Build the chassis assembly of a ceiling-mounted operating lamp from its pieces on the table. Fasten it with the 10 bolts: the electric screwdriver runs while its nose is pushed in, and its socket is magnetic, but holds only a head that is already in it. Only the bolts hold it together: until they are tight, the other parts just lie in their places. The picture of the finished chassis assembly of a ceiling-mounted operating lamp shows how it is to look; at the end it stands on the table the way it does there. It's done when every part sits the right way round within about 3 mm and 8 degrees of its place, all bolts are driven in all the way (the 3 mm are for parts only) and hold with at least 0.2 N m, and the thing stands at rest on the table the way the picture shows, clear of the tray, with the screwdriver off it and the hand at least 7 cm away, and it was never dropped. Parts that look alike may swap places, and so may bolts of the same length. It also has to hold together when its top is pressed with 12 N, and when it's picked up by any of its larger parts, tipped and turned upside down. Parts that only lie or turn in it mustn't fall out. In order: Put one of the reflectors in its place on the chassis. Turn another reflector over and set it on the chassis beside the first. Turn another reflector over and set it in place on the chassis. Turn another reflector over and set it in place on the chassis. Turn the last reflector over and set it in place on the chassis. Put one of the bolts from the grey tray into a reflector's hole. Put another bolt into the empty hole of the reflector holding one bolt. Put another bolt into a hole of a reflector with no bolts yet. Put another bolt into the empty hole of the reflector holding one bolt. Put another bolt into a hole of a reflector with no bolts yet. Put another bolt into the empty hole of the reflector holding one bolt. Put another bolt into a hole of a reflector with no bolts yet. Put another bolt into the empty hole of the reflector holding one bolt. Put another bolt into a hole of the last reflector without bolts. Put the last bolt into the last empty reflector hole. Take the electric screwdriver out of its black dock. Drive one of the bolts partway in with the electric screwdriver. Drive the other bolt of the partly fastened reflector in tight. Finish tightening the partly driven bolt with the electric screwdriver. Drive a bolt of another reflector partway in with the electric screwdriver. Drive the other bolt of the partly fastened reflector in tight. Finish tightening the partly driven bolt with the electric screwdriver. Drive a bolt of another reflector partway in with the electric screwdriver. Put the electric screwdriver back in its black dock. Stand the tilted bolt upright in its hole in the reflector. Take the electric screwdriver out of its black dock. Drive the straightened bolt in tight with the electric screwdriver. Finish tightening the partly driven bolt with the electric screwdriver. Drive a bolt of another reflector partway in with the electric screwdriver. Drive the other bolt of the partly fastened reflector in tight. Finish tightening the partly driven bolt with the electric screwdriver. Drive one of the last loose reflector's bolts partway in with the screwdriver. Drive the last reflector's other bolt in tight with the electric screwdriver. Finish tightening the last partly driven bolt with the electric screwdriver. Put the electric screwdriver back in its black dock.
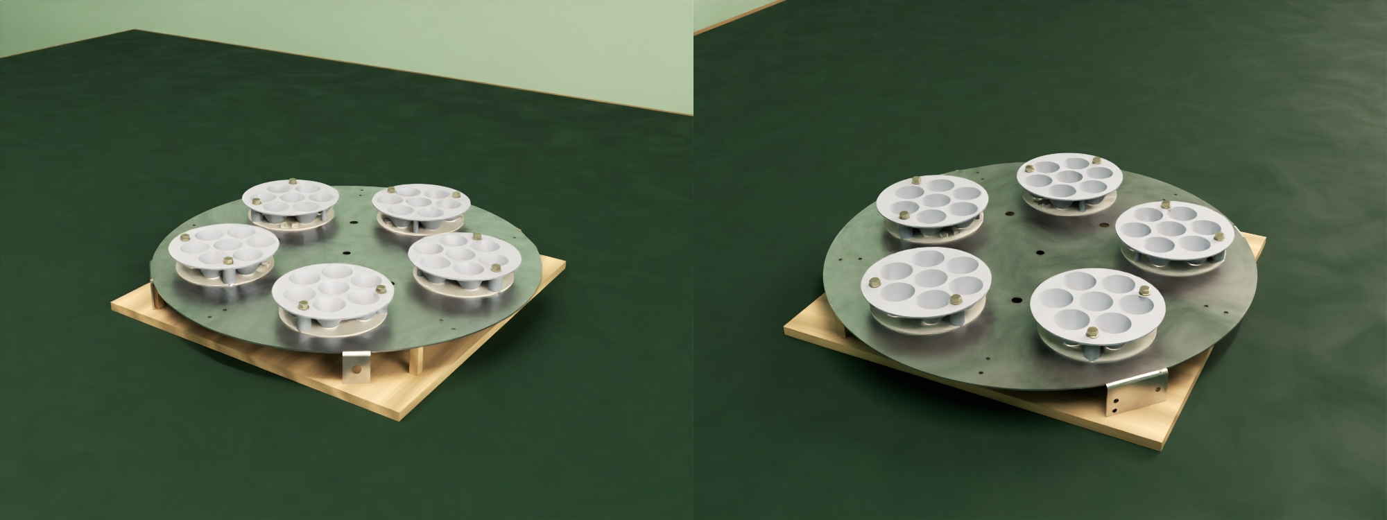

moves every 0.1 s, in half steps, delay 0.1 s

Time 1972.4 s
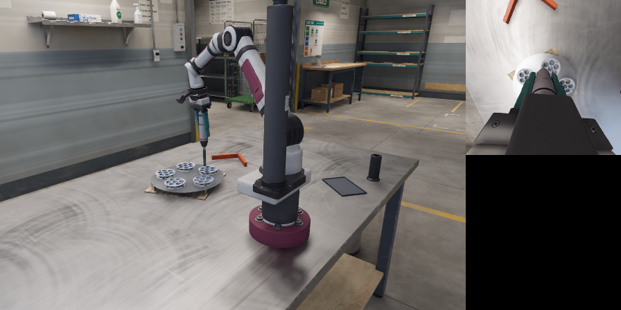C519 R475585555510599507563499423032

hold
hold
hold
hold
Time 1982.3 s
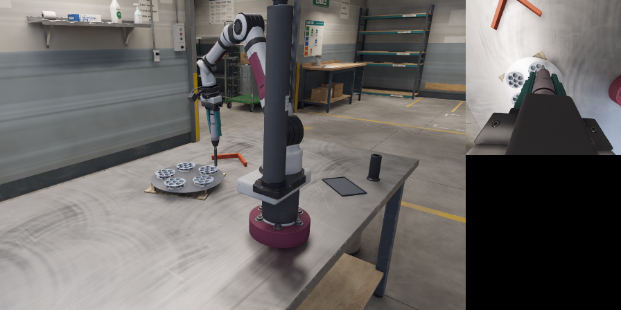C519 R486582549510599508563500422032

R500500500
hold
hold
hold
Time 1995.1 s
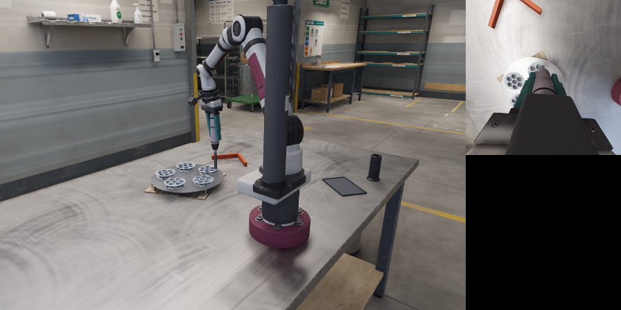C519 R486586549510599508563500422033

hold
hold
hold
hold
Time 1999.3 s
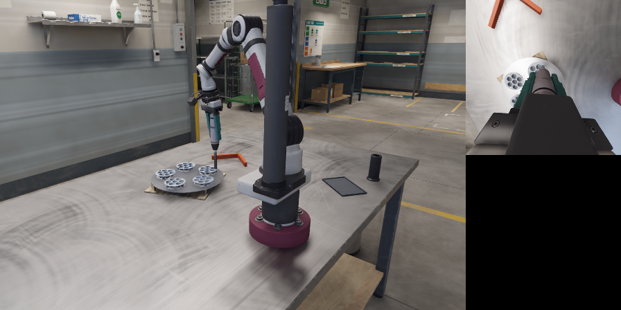C519 R486586549510599508563500422033

hold
hold
hold
hold
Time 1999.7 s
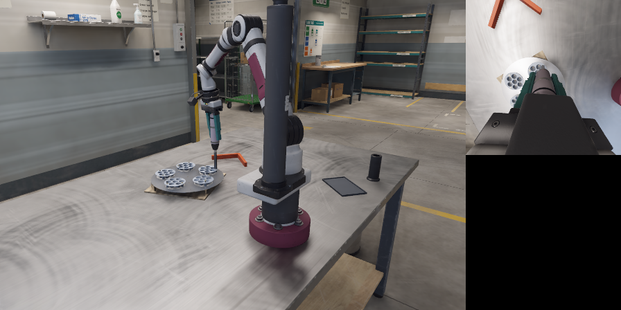C519 R486586549510599508563500422033

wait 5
R500506500
R496502497501500496500
R489500494503500492500
R485502494504500488500
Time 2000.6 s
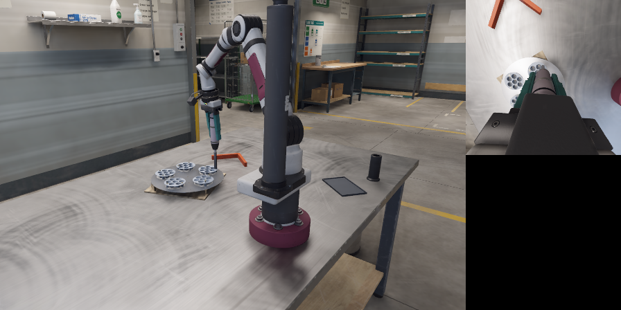C519 R485585549511599508563499422033

R483504494504500486500
R483504492506500487500
R483506492506498487500
R483506494504500486500
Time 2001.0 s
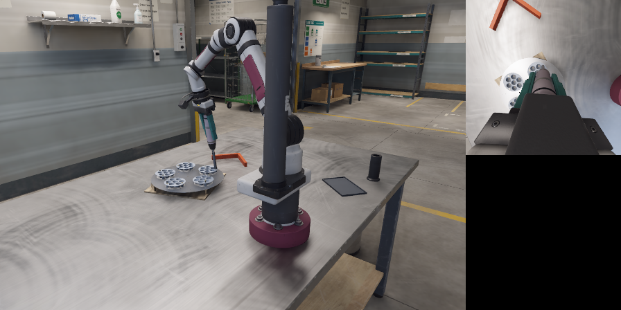C519 R482585547522597512563496422033

R483506494504500486500
R483508494504500486500
R483508494504500486500
R483508494506500487500
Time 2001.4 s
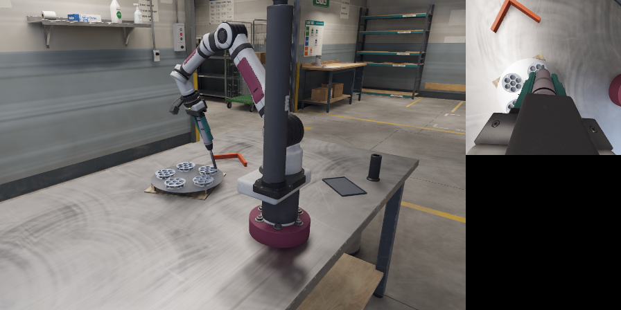C519 R478586546533593516562491422033

R485508492506498489500
R489508494503498490500
R492506497501500494500
R496500499500500498500
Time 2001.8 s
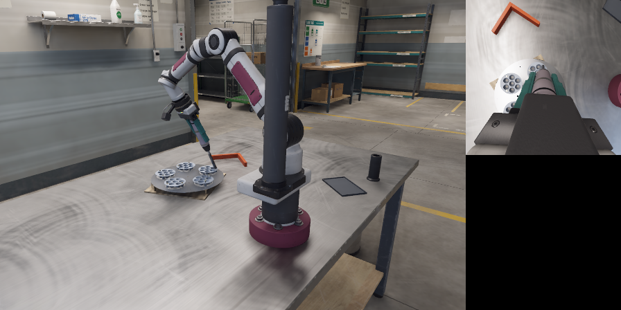C519 R475587545543588520561488422033

R500496500
R500490500
R500484500
R502484500500500502500
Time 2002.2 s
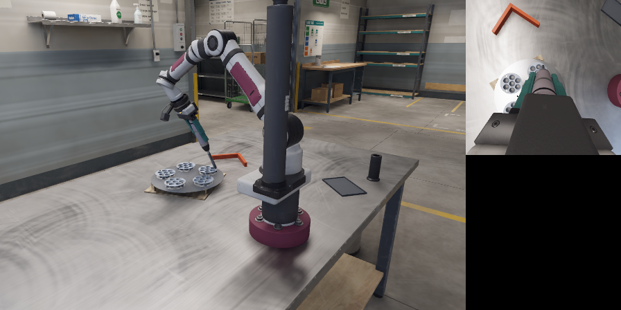C519 R475586545544588520561488422033

R504484503497500504500
R503482510495500509500
R499482520494500517500
R500486526493500523500
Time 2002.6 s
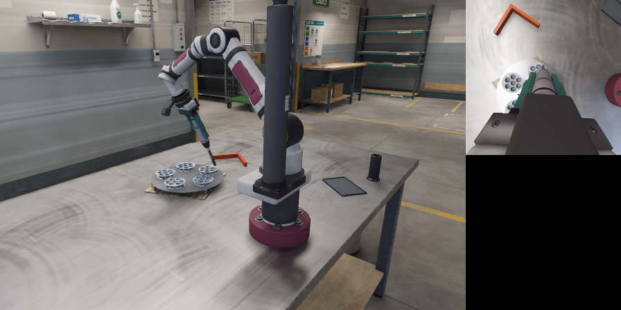C519 R475583546540590518561489422033

R502490531490500527500
R501494534490500529500
R499498534490500529500
R501502524493500521500
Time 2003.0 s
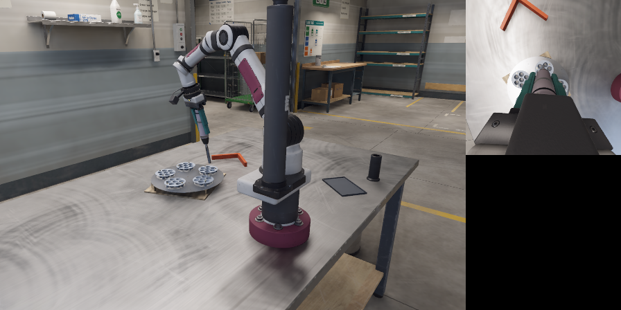C519 R475581552522597511563495422033

R502502516496500514500
hold
R500498502500500502500
hold
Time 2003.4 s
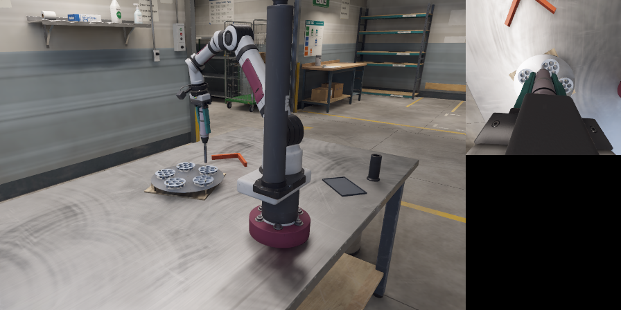C519 R475581556510599507563499423033

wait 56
R500500500500498500500
R500500500500486500500
R498500500500474500500
R498498502500468500500
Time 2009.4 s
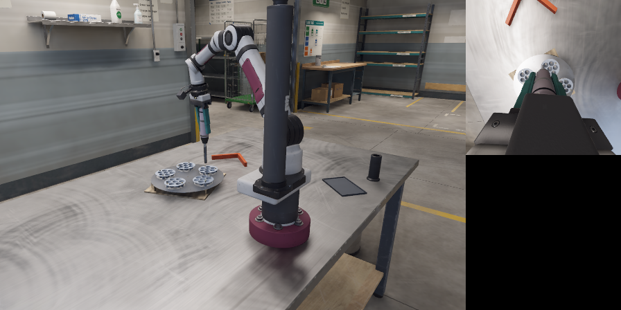C519 R475582556510599508566499425033

R498498502500466500500
R500498502500468502500
R498498500500468502500
R498496502500468500500
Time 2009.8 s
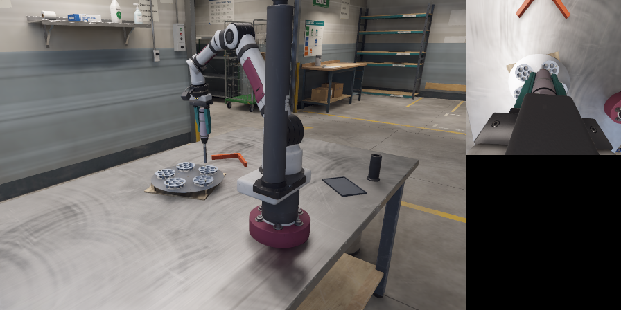C519 R475582556507599510583499444033

R498498500500470500500
hold
R500498500500494500500
hold
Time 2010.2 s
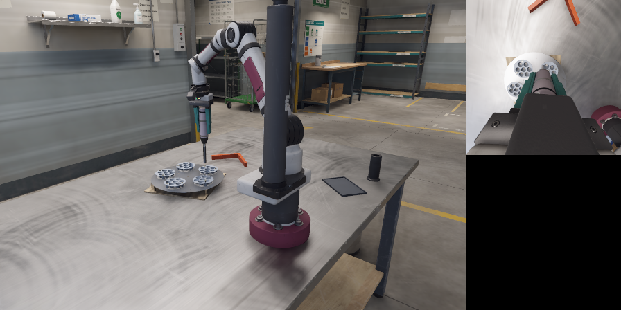C519 R475582556505599511592500461033

hold
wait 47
R500500498
R499502496
R499504494
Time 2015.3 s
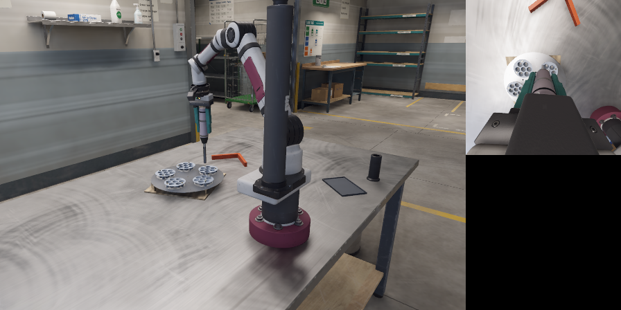C519 R475582556505599511592500461033

R499506496
R500508498
R500506500
R500504500
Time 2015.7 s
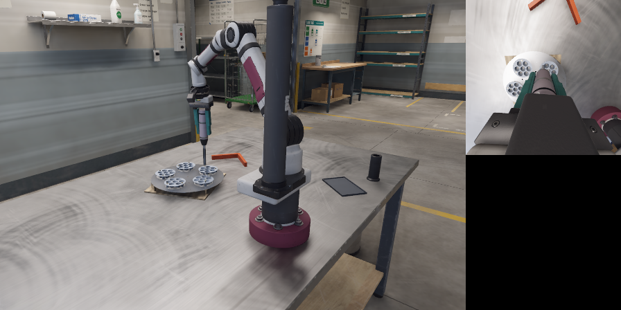C519 R475583555505599511592500461033

hold
R500500500
hold
hold
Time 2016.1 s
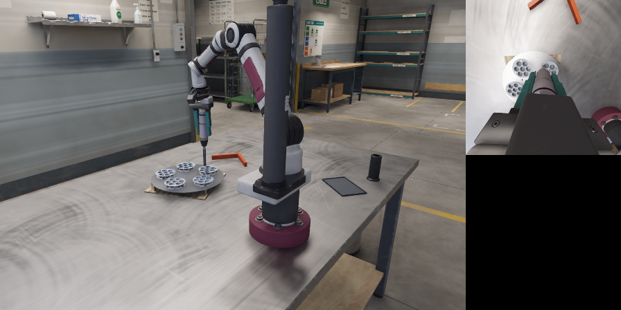C519 R475584555505599511592500461033

hold
hold
hold
hold
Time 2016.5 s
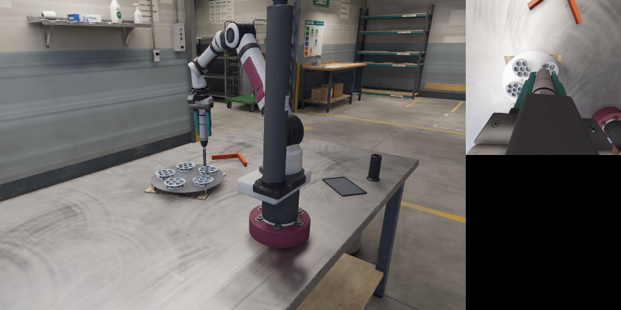C519 R475584555505599511592500461033

hold
hold
hold
hold
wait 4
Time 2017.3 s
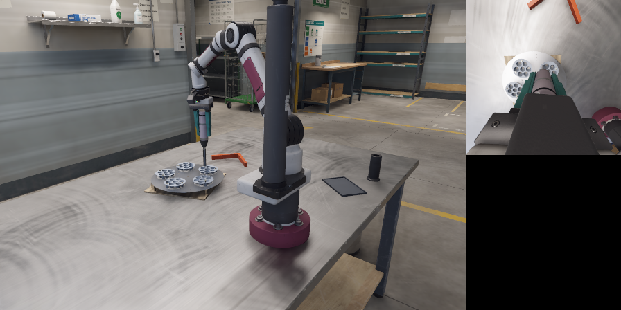C519 R475584555505599511592500461033

hold
hold
hold
hold
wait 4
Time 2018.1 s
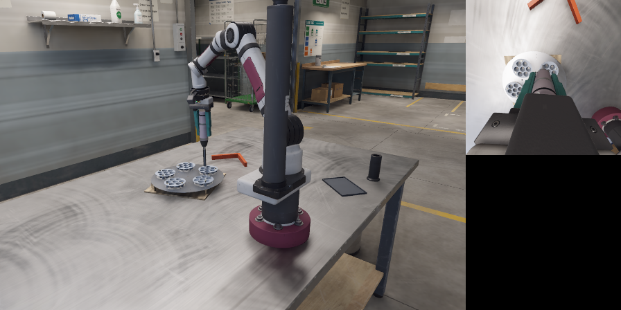C519 R475584555505599511592500461033

hold
hold
hold
hold
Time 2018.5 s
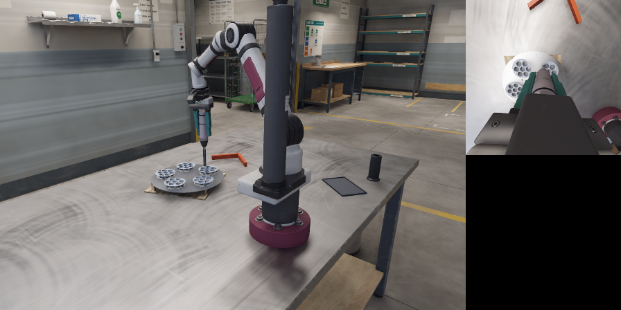C519 R475584555505599511592500461033

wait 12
R500500500
R500504500
R500508500
R500510500
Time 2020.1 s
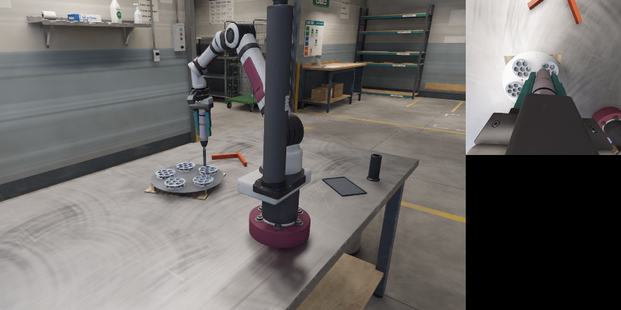C519 R475585555505599511592500461033

R500510500
hold
hold
hold
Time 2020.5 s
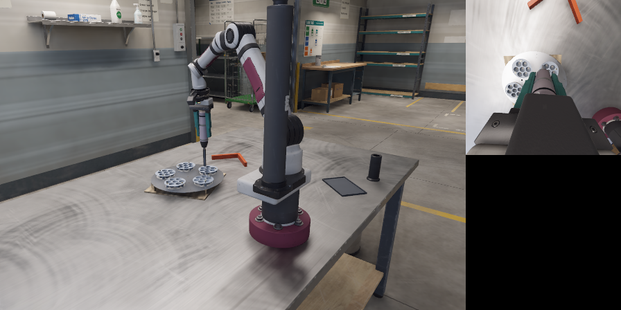C519 R474585555505599511592500461033

hold
hold
R500508500
hold
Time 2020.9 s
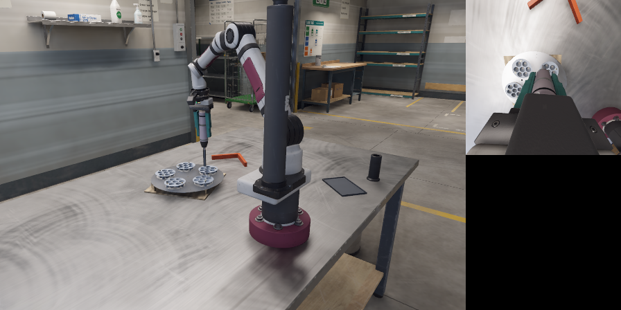C519 R474585555505599511592500461033

hold
hold
hold
hold
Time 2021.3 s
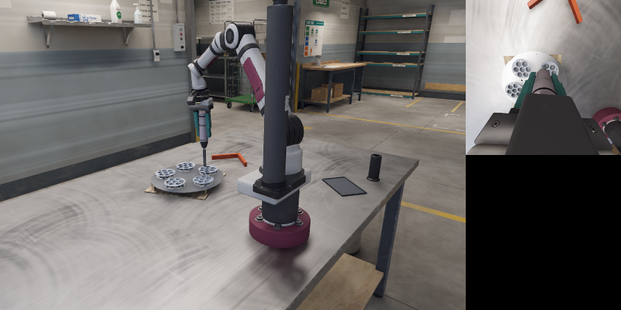C519 R474586555505599511592499461033

hold
hold
R500508500
hold
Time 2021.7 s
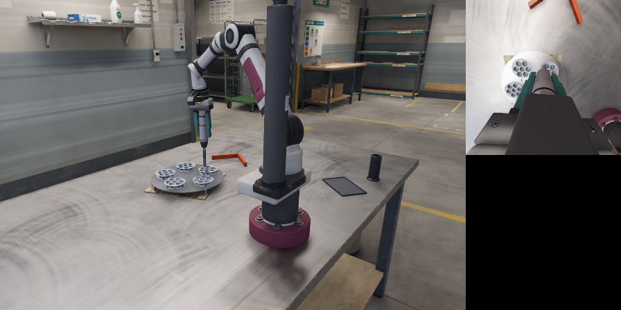C519 R474586555505599511593499462033

hold
hold
hold
hold
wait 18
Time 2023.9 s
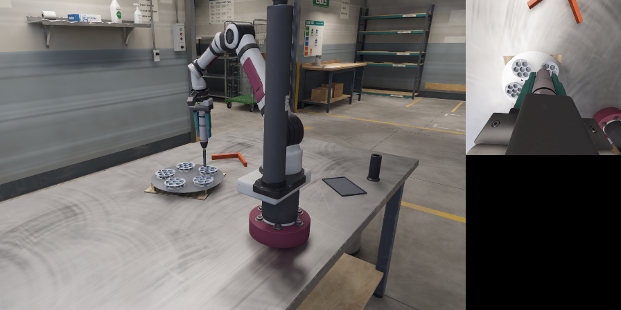C519 R474586555505599511592499461033

hold
hold
hold
hold
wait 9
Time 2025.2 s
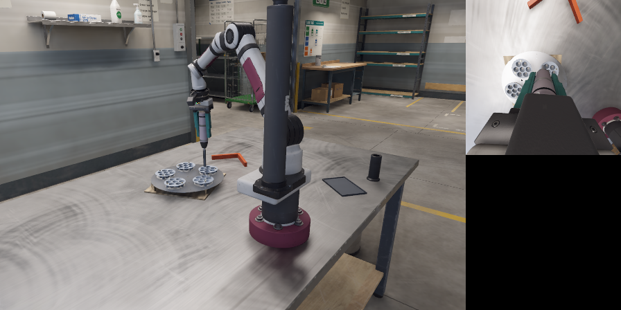C519 R474586555505599511592499461033

hold
hold
hold
hold
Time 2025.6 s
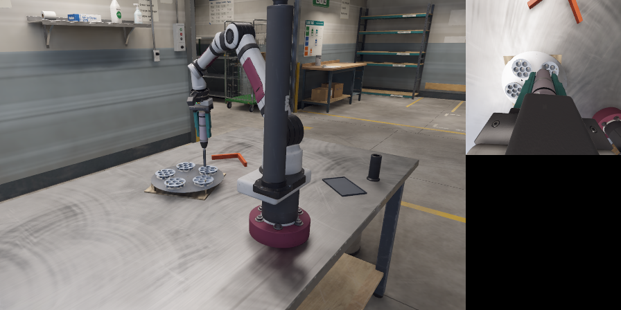C519 R474586555505599511592499461033

hold
hold
hold
hold
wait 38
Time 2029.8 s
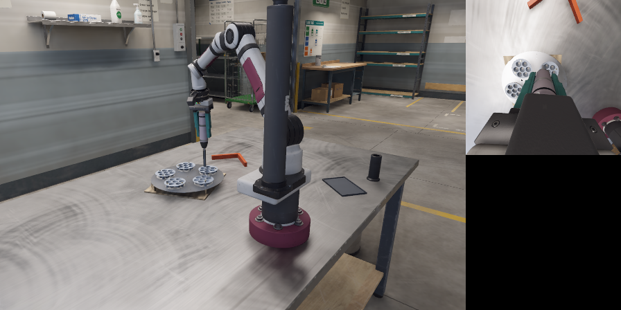C519 R474586555505599511592499461033

hold
hold
hold
hold
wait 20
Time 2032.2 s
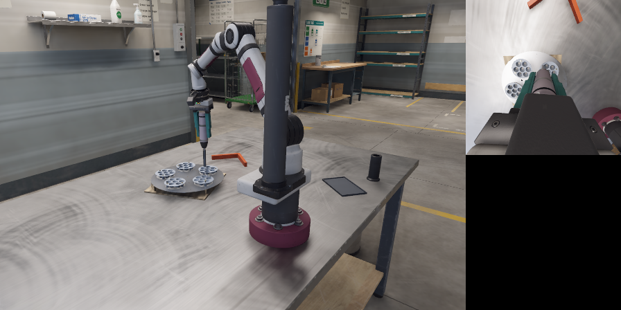C519 R474586555505599511592499461033

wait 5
R496502497502500498500
R493498493505500495500
R487500490507500491500
R485504490508500489500
R485504488508500489500
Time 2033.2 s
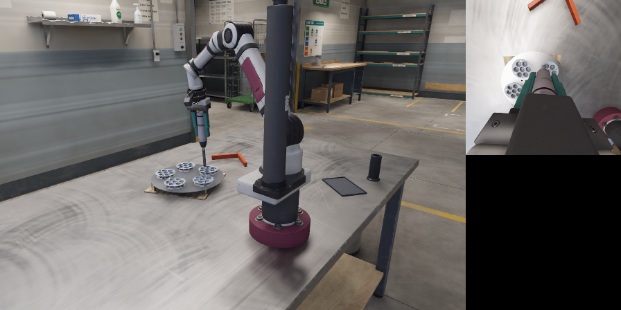C519 R473585554510598514592496461033

R485504488510500489500
R485506488508500489500
R485506490508500489500
R483508490508500489500
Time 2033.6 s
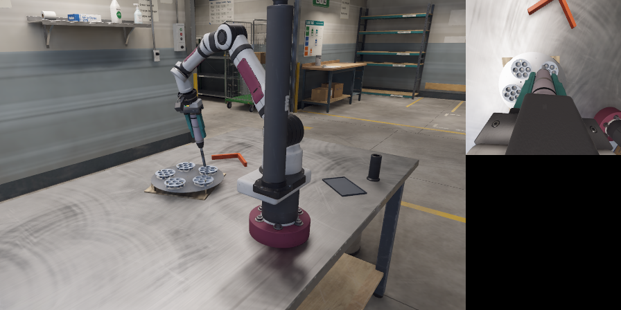C519 R470585552520596522591490460033

R484508488508500489500
R485508488508500489500
R487508490508498489500
R489508492505498491500
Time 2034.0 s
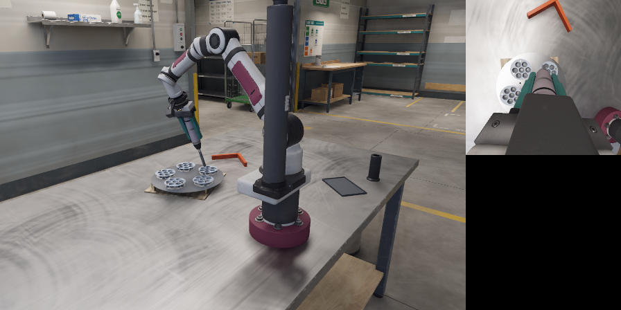C519 R467586550530591529590483459033

R493506495505500495500
R496502497502500498500
R500496500
R500492500
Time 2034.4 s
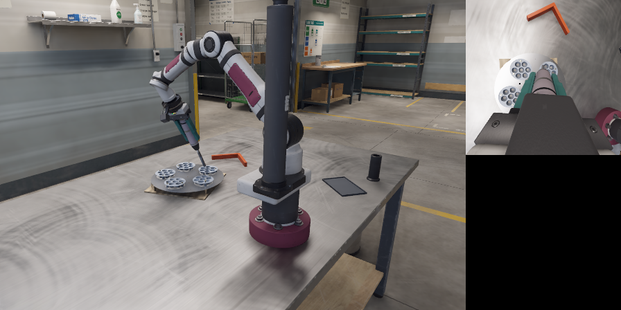C519 R465587548535588532589480459033

R500486500
R502484500
R504484501500500502500
R509482493495500505500
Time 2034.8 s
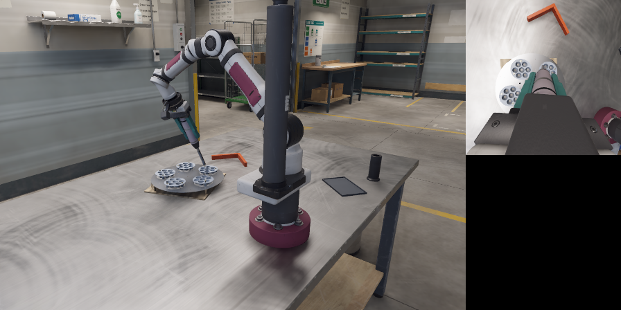C519 R465584549534588532589480459033

R517480480492500511500
R526484469490500515500
R533488462488500516500
R536492456485502518500
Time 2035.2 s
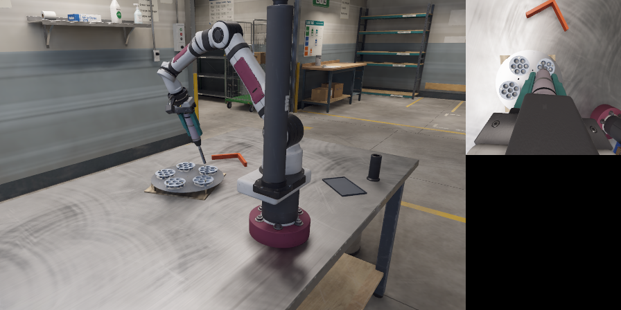C519 R469581545527592528591485460033

R536496456485502518500
R536496458485500518500
R536496458485500518500
R529496466488500515500
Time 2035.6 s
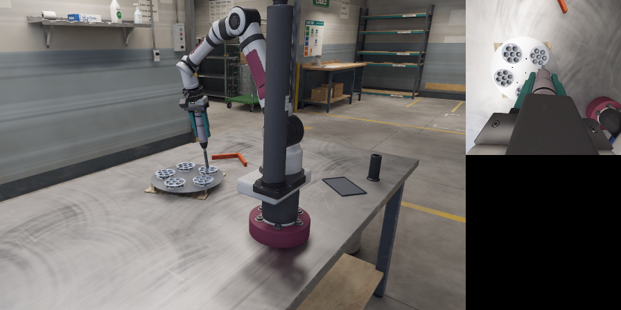C519 R476580536513597518592495461032

R519498476491500509500
R510498487
hold
R502500500500500500500
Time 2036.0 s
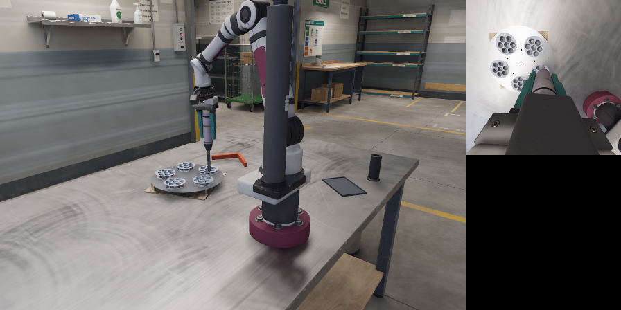C519 R481580530505599512592499461032

R500500500
hold
hold
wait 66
R500498500500502500500
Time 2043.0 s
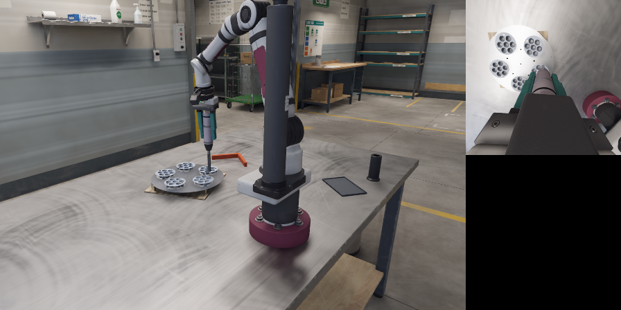C519 R481580530505599512592499461032

R500498500500512500500
R502498500500524500500
R502498498500532500500
R502498498500534500500
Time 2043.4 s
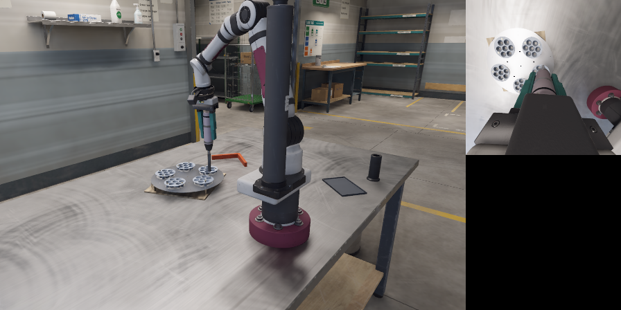C519 R481580530507599511587499450032

R502498498500534500500
R502498500500534500500
R502498500500522500500
R500498500500508500500
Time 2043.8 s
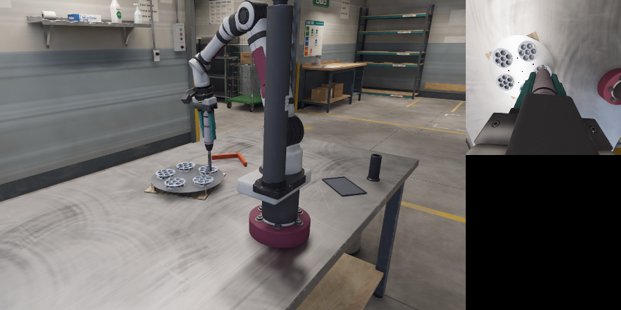C519 R482580530509599509572499430032

hold
hold
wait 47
R498500498
R495504495
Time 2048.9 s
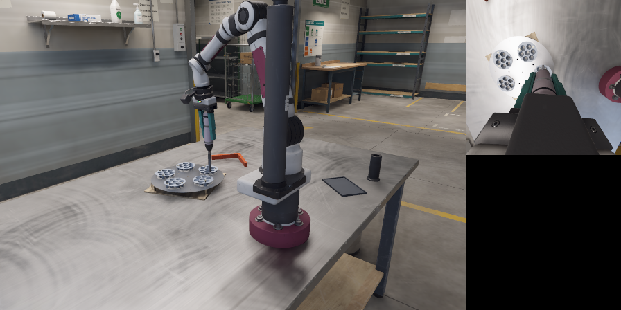C519 R482580530509599509571499430032

R495506495
R498506498
R500506498
R500506500
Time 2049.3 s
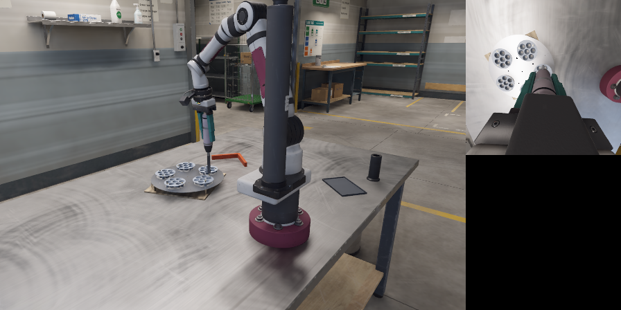C519 R481582529510599509571499430032

R498504500
hold
R500498500
hold
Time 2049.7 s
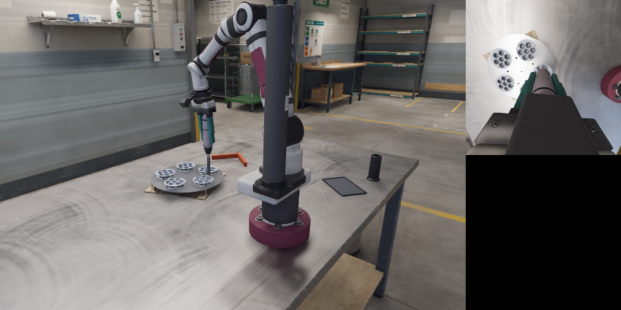C519 R481583529510599509571499430032

hold
hold
hold
hold
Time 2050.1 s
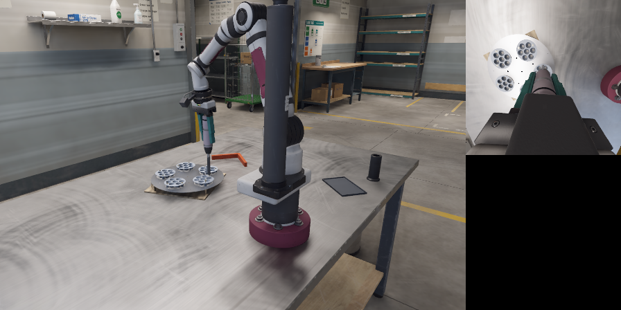C519 R481583529509599509571499430032

hold
hold
hold
hold
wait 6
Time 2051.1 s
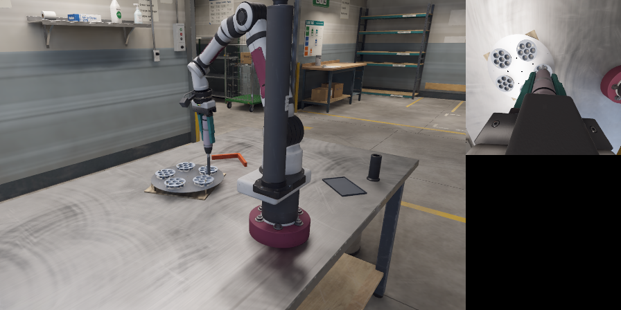C519 R481583529509599509571499430032

hold
hold
hold
hold
